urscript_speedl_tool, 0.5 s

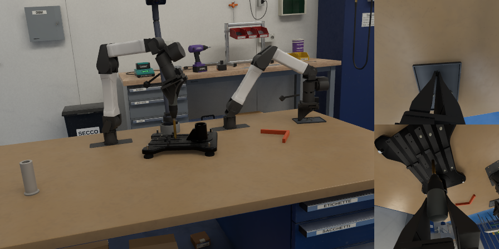R -80 284 1472, 38 92 -13, 31 1 95, 37. L 554 476 1757, 1 100 0, 27 0 96, 6. Camera 1251, -2 26 97, 100 6 0

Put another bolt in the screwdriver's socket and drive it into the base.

speedl(in_tool([-0.006, -0.001, -0.013, 0.02, -0.01, 0.04]), a=5) # right
rq_move(162) # right
speedl(in_tool([0.000, 0.002, -0.002, 0.00, 0.00, 0.17]), a=5) # left
rq_move(255) # left
